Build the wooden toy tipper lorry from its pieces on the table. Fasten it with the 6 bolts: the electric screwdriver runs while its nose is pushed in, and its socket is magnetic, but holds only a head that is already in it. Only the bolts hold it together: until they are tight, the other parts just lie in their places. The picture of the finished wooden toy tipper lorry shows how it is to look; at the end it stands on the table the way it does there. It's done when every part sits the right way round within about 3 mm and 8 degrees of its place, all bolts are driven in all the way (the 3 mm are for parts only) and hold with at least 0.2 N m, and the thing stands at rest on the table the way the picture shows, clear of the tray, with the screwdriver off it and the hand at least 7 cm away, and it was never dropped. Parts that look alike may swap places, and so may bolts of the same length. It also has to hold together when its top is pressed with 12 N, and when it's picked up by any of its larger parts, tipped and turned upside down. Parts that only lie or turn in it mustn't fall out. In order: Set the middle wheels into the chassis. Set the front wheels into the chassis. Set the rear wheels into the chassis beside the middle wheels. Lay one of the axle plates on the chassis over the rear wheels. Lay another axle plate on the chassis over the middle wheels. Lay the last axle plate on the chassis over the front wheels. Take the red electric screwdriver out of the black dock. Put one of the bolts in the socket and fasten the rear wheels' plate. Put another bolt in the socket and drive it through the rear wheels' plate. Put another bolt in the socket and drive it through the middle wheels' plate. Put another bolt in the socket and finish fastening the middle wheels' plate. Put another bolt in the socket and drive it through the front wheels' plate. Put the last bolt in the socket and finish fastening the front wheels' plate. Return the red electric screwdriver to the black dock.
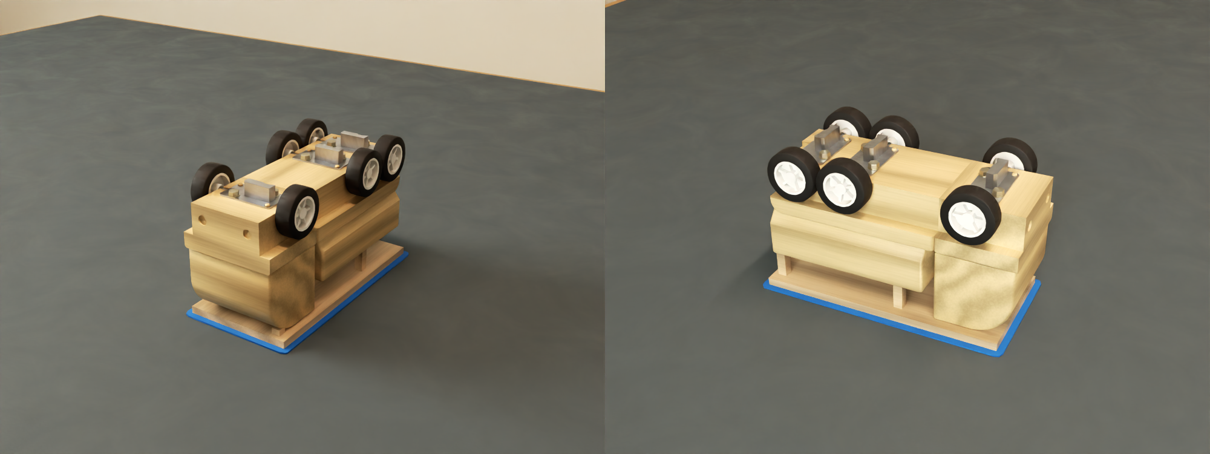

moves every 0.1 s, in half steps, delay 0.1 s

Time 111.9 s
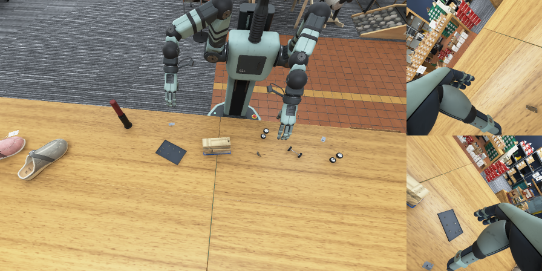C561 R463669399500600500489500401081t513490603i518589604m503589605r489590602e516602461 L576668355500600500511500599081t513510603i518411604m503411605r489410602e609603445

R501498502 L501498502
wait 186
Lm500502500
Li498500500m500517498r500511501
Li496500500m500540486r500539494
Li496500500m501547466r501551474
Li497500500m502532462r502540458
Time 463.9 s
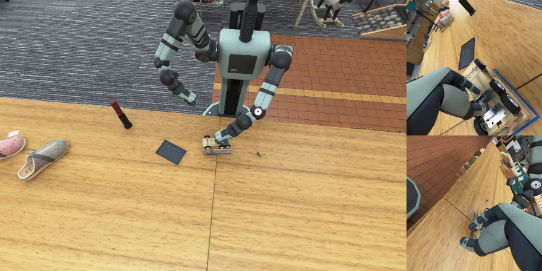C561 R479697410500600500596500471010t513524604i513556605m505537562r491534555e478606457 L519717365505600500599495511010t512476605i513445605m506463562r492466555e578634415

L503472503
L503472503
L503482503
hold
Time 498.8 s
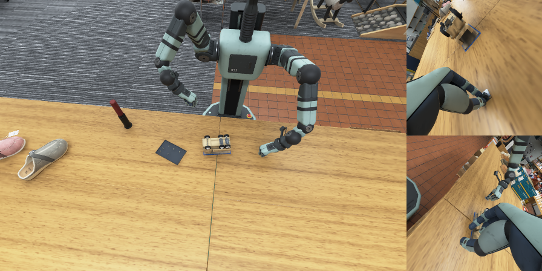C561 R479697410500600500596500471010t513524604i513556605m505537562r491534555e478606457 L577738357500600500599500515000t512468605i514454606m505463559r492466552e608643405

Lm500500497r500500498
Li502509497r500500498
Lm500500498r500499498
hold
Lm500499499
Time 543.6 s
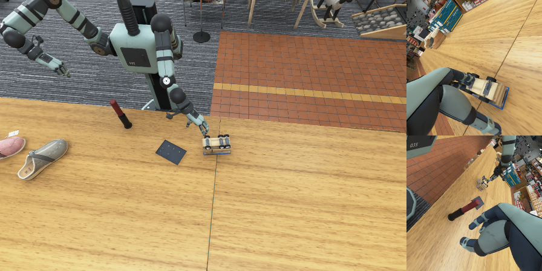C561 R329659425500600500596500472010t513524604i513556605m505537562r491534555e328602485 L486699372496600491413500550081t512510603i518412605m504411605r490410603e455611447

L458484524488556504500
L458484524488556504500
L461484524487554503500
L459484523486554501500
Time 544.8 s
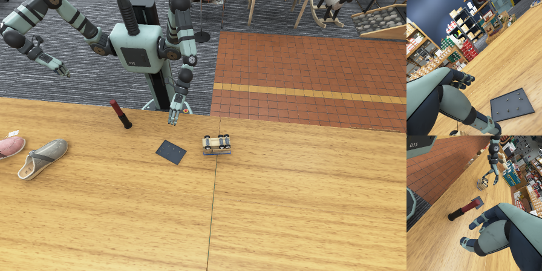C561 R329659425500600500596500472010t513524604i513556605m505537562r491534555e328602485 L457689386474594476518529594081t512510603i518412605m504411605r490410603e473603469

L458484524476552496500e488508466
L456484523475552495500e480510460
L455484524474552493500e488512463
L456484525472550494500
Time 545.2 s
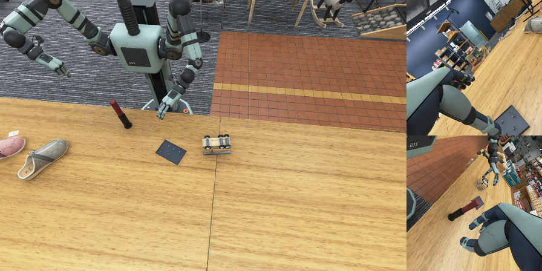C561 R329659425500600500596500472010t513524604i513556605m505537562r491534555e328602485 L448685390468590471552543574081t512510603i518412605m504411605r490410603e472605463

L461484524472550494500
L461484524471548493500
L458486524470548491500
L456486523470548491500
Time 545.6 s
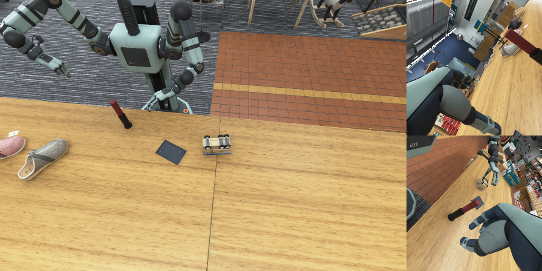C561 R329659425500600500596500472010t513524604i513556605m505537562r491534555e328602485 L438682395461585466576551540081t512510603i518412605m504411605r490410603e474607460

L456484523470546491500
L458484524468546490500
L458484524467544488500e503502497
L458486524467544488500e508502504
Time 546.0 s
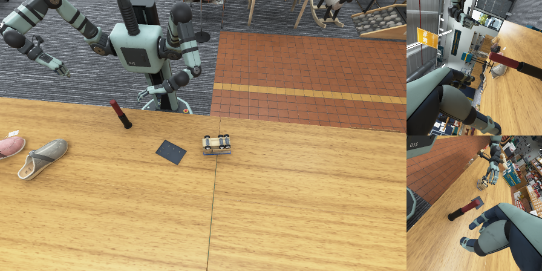C561 R329659425500600500596500472010t513524604i513556605m505537562r491534555e328602485 L429679399454580461587549498081t512510603i518412605m504411605r490410603e473608457

L459484523464542488500
L458484524464542488500
L456484525463540486500
L455486524463540486500e481490508
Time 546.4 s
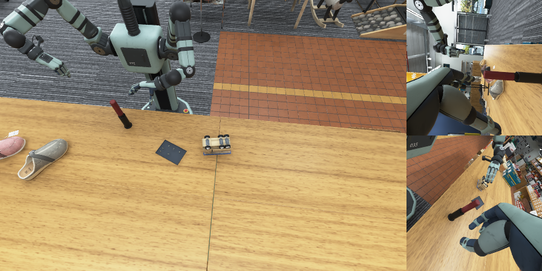C561 R329659425500600500596500472010t513524604i513556605m505537562r491534555e328602485 L419675404449574457584535459081t512510603i518412605m504411605r490410603e472607458

L456486523462540485500
L461484524462538485500
L459484526462538485500
L458488524459538484500
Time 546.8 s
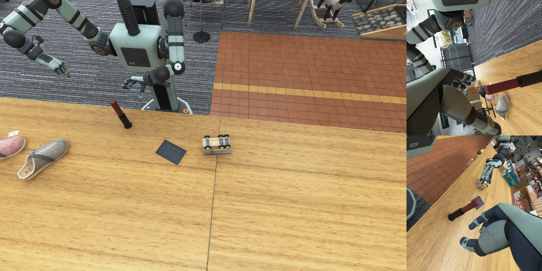C561 R329659425500600500596500472010t513524604i513556605m505537562r491534555e328602485 L410672408443567453570510429081t512510603i518412605m504411605r490410603e465604461

L458494524459536484500
L459512523461532483500
L464540522463530483500
L474566516473522489500
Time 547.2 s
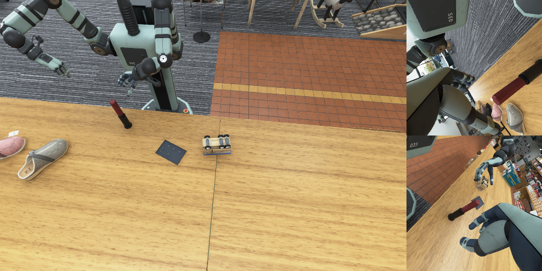C561 R329659425500600500596500472010t513524604i513556605m505537562r491534555e328602485 L400672413438560450548478415081t512510603i518412605m504411605r490410603e452601466

L489586506
L501600502497502500500
L506600501
L503590503
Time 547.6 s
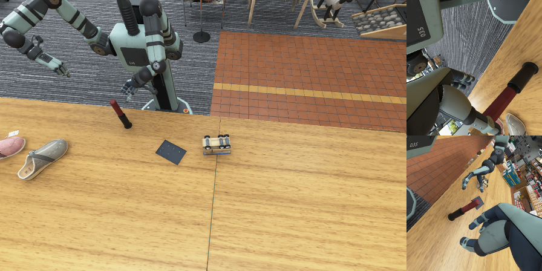C561 R329659425500600500596500472010t513524604i513556605m505537562r491534555e328602485 L396689414436557449538465414081t512510603i518412605m504411605r490410603e442605460

L501578504
L501564504
L503552503
L504534502
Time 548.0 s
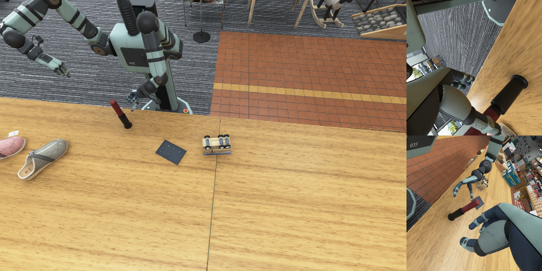C561 R329659425500600500596500472010t513524604i513556605m505537562r491534555e328602485 L396707415436557449538466414081t512510603i518412605m504411605r490410603e439612448

L503514500
L501502502
hold
hold
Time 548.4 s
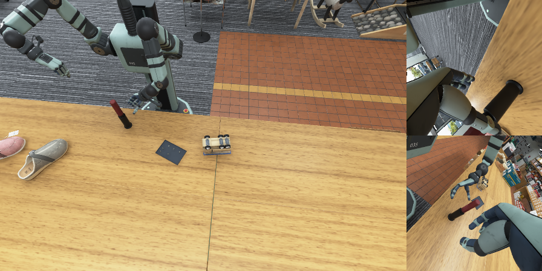C561 R329659425500600500596500472010t513524604i513556605m505537562r491534555e328602485 L397712415436557449538465414081t512510603i518412605m504411605r490410603e439615444

hold
hold
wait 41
L492498494
L476498481
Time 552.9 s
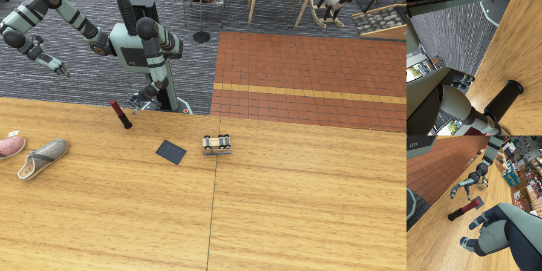C561 R329659425500600500596500472010t513524604i513556605m505537562r491534555e328602485 L396711415436557449538465414081t512510603i518412605m504411605r490410603e439615444

L462500472
L455498467
L454498465
L454498465
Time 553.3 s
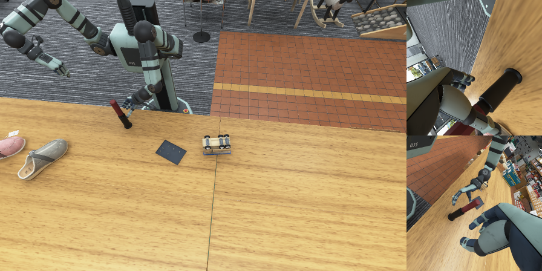C561 R329659425500600500596500472010t513524604i513556605m505537562r491534555e328602485 L388711408436558449538465414081t512510603i518412605m504411605r490410603e436618442

L455498467
L459498469e500518482
L466498474
L474496477
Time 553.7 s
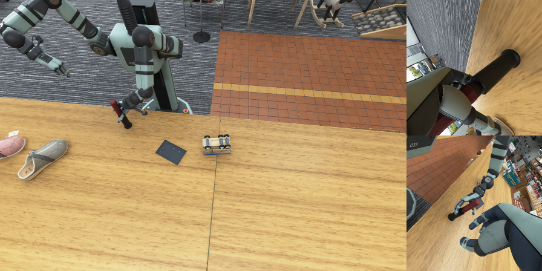C561 R329659425500600500596500472010t513524604i513556605m505537562r491534555e328602485 L378711400436558449538466414081t512510603i518412605m504411605r490410603e433621439

L484498487
hold
hold
Lt500498501i500501500m500501500
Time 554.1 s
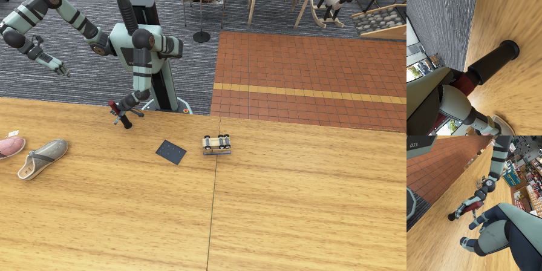C561 R329659425500600500596500472010t513524604i513556605m505537562r491534555e328602485 L375711398436557449538465414081t512510603i518412605m504411605r490410603e433623438

Lt500492501i500504500m500505500r500504500
Lt500491501i500499500m500506500r500505500
Lt500496500i500498499m500506500
Lt500499500m500506500r500504500
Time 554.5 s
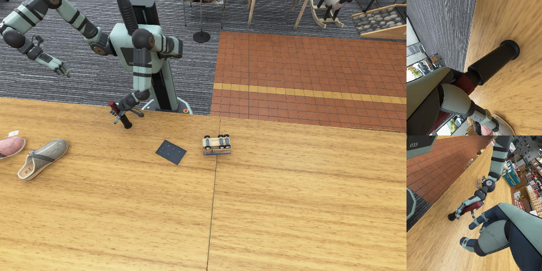C561 R329659425500600500596500472010t513524604i513556605m505537562r491534555e328602485 L375711398436557449538465414076t512504604i518414605m504416605r490414603e433623438

Lm500506500r500504500
Lm500506500r500504500
Lt500498499m500505500r500504500
Lt500496500m500505500r500504500
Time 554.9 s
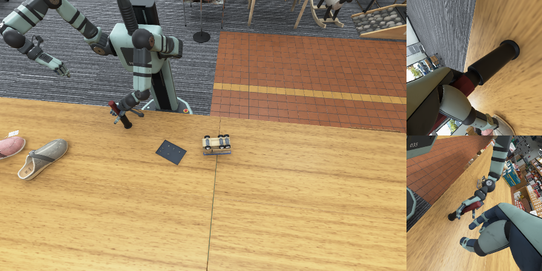C561 R329659425500600500596500472010t513524604i513556605m505537562r491534555e328602485 L375711398436557449538465414072t512503604i518415605m504423605r490419603e433623438

Lt500495500m500505500r500504500
Lt500495500m500505500r500504500
Lt500495500m500505500r500504500
Lt500495500m500505500r500504500
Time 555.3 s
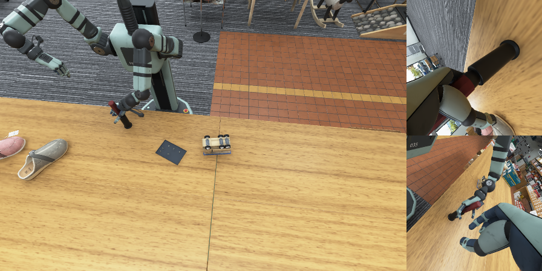C561 R329659425500600500596500472010t513524604i513556605m505537562r491534555e328602485 L375711398436557449538465414063t512497604i518415605m504429605r490424603e433623438

Lt500495500m500505500r500504500
Lt500495500m500505500r500504500
Lt500496500m500505500r500504500
Lt500496500m500505500r500504500
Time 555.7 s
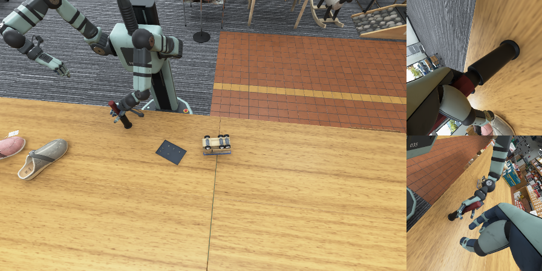C561 R329659425500600500596500472010t513524604i513556605m505537562r491534555e328602485 L375711398436557449538465414054t512492604i518415605m504435605r490429602e433623438

Lt500496500m500504500r500505500
Lt500496500m500504500r500505500
Lt500496500m500504500r500505500
Lt500497500m500504500r500505500
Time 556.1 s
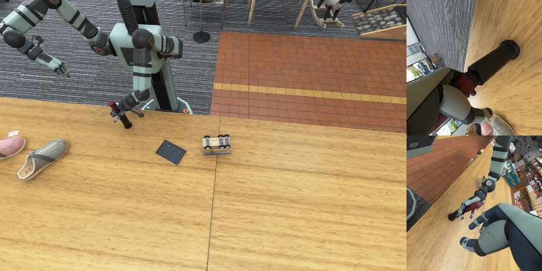C561 R329659425500600500596500472010t513524604i513556605m505537562r491534555e328602485 L375711398436557449538465414047t512487604i518415605m504441605r490435603e433623438

Lt500497500m499504500r500505500
Lt500497500m499504500r500506500
Lt500497500m500504500r500506500
Lt500497500m500505500r500506500
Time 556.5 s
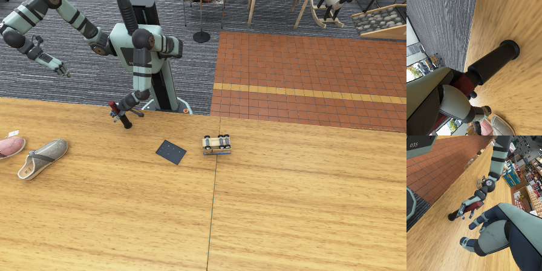C561 R329659425500600500596500472010t513524604i513556605m505537562r491534555e328602485 L375711398436557449538465414041t512483604i518415605m503446605r490441603e433623438

Lt500496500m500505500r500506500
Lm500505500r500506500
Lt500496500m500505500r500506500
Lt500496500m500505500r500506499
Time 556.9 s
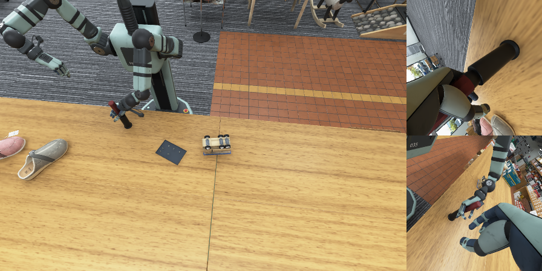C561 R329659425500600500596500472010t513524604i513556605m505537562r491534555e328602485 L375711398436557449538465414034t513480605i518414605m503452605r490449603e433623438

Lt500496500m500505500r500506499
Lt500496500m500504500r500505500
Lt500496500r500504500
Lt500496500
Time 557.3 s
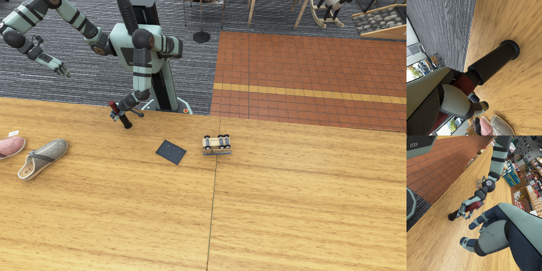C561 R329659425500600500596500472010t513524604i513556605m505537562r491534555e328602485 L375711398436557449538465414027t513475605i518414605m503457605r490456602e433623438

Lt500496500
Lt500496500
Lt500496500
Lt500496500
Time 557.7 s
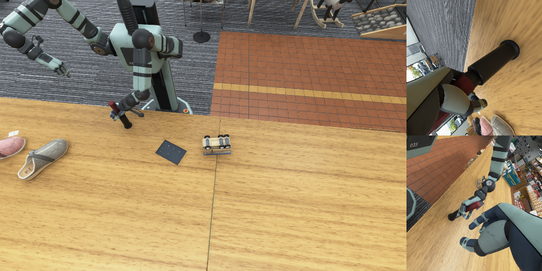C561 R329659425500600500596500472010t513524604i513556605m505537562r491534555e328602485 L375711398436557449538465414022t513470605i518414605m503458605r490457602e433623438

Lt500496500
Lt500495500
Lt500497500i500499500r499496501
Lt501491496i500505501m500503498r500483500
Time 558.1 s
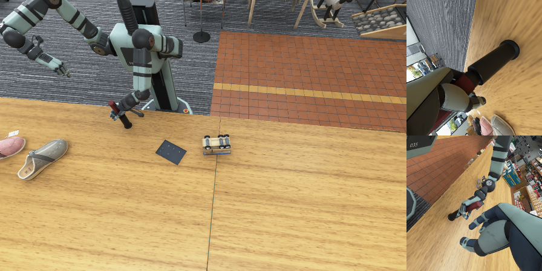C561 R329659425500600500596500472010t513524604i513556605m505537562r491534555e328602485 L375711398436557449538465414017t513465605i518414605m503458605r490457602e433623438

Lt503479489i499514503m501507496r500484500
Lt505470479i499522503m501511494
Lt503476482i499520502m501509495
Lt501485490i500518501
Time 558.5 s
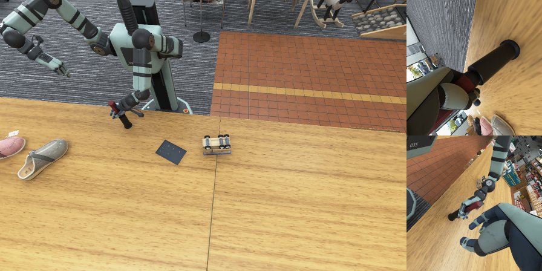C561 R329659425500600500596500472010t513524604i513556605m505537562r491534555e328602485 L375711398436557449538466414000t516449596i517424608m504465601r490441602e433623438

Lt501488492m500503498
Lm500501500
Lt501486490i500512500
hold
Lt501486491i500510500
Li500508501m500502499
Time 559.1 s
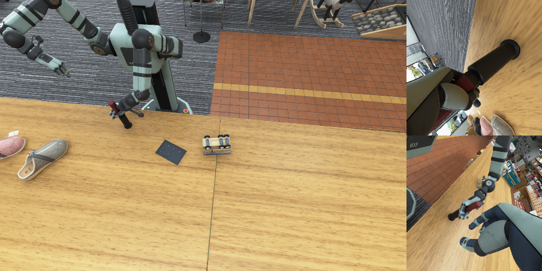C561 R329659425500600500596500472010t513524604i513556605m505537562r491534555e328602485 L375711398436557449538466414000t515449596i517430608m504466601r490441602e433623438

hold
hold
Lt501486491i500514500m500501499
hold
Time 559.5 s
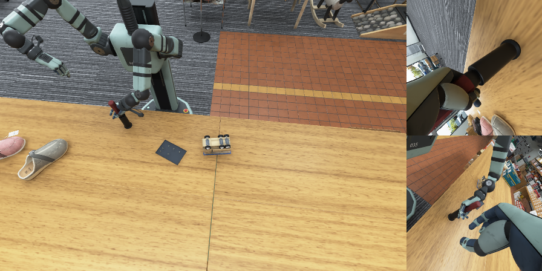C561 R329659425500600500596500472010t513524604i513556605m505537562r491534555e328602485 L375711398436557449538466414000t516450597i517424608m505466601r490441602e433623438

Li500512500
Li500506501m499503499
Lt499487492
Lt499488492i500508500m499503499
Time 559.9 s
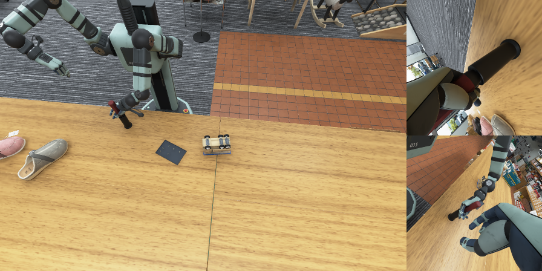C561 R329659425500600500596500472010t513524604i513556605m505537562r491534555e328602485 L374711398436557449538466414000t517450597i518426608m505465601r490441602e433623438

Li500513500m499502499
Li500511500
Lm500503498
Lt500488493m500502499r500501500
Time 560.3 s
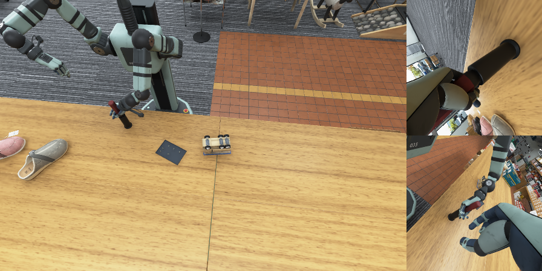C561 R329659425500600500596500472010t513524604i513556605m505537562r491534555e328602485 L375711398436557448538466414000t515450596i517431608m504466601r490441602e433623438

Lm500501500
hold
Lt501487492
Li500507500r500501500
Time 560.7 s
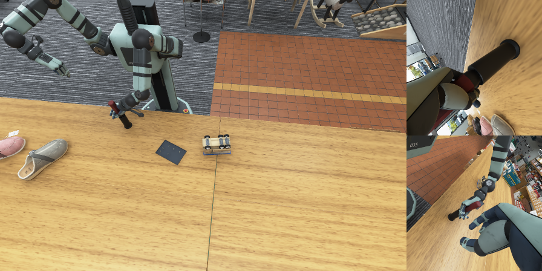C561 R329659425500600500596500472010t513524604i513556605m505537562r491534555e328602485 L375711398436557448538466414000t515450597i517431608m504466602r490442602e433623438

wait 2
Li500507500m501502499
hold
Lt501487493m501502500
hold
Lr500501500
Lt501486491m500504498
Lm500505497
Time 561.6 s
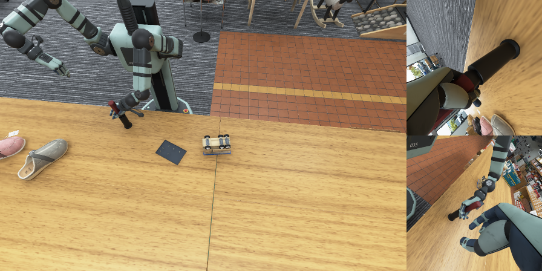C561 R329659425500600500596500472010t513524604i513556605m505537562r491534555e328602485 L375711398436557448538465414000t515450598i517432607m504465603r490443602e433623438

hold
hold
Lt500487492
Lm500504498
hold
Li501506500
hold
hold
hold
Lt499488493
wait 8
Lt500488493
hold
hold
hold
hold
L504482499
L504460499
L504432502i500506500
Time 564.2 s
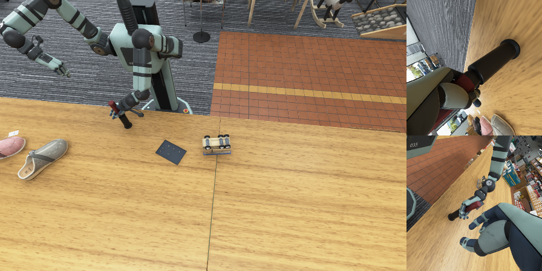C561 R329659425500600500596500472010t513524604i513556605m505537562r491534555e328602485 L375710398436557448538465414000t515451598i518432607m504466602r490443602e433623438

L502412506m500503498
L501400502
L503402495500500497500t500483492i500511496m500505498r500502500
L509420467499494498500t500482492r500506500
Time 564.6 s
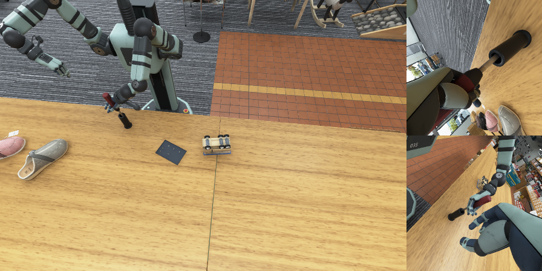C561 R329659425500600500596500472010t513524604i513556605m505537562r491534555e328602485 L375693397436557448538465414000t515451598i518434607m504466602r490443602e436615445

L514448435497488503500t501481491r500507500
L519472415495486504500t501480489i500504499m501508495
L521482408495484504500t501478487i500503500m501510494
L519484410497482505500t501477487
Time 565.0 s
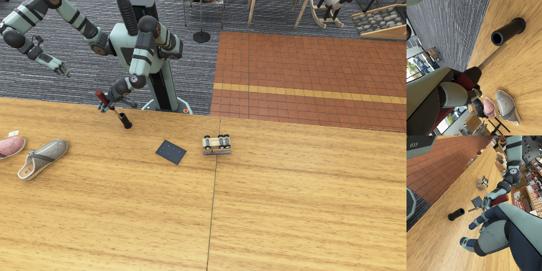C561 R329659425500600500596500472010t513524604i513556605m505537562r491534555e328602485 L377681385439555443544464418000t515452601i518440604m504463604r490450602e441615444

L519484415495484507500m501508496
L517486422494486505500
L517486429494486505500t502476485m501507497
L515488442494488505500i500505500
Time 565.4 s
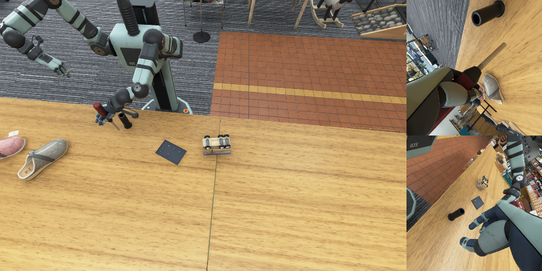C561 R329659425500600500596500472010t513524604i513556605m505537562r491534555e328602485 L381678365445551434555463425000t515453602i517438604m504463604r490451602e445623435

L513490456495490504500m501509496
L508494475t500480488m502512494
hold
Lm502511494
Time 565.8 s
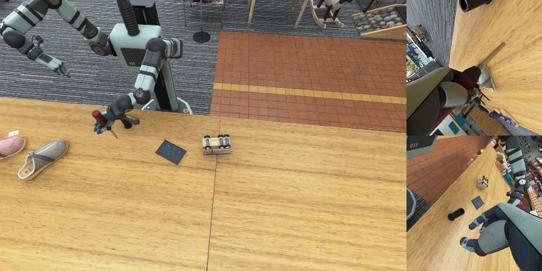C561 R329659425500600500596500472010t513524604i513556605m505537562r491534555e328602485 L383677355448548429561462430000t516450600i517437604m503462605r490451602e447628430

Lt500479487m502509495
hold
Lm502510495
Lm502511494
Lm502510494 B501502503
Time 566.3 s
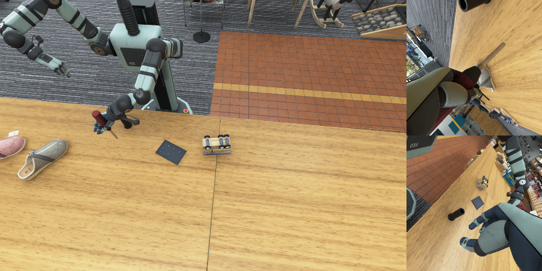C561 R329659425500600500596500472010t513524604i513556605m505537562r491534555e328602485 L383677355448547429561462430000t516450601i517437604m503463604r490451602e447628430

Lm502509495 B502509512
Lt500479487 B504520526
Lm502509495 B506531540
Lm502511494 B508541553
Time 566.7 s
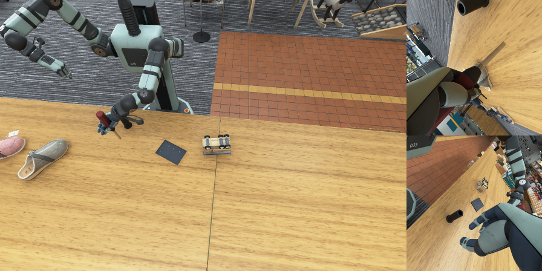C561 R335659422501600500597499475010t513524604i513556605m505537562r491534555e333602481 L391676353451548427563462433000t515450601i517437604m503464604r490451602e454628430

B509549563
Lm502509495 B510553570
Lt500478487 B510556573
B510555572
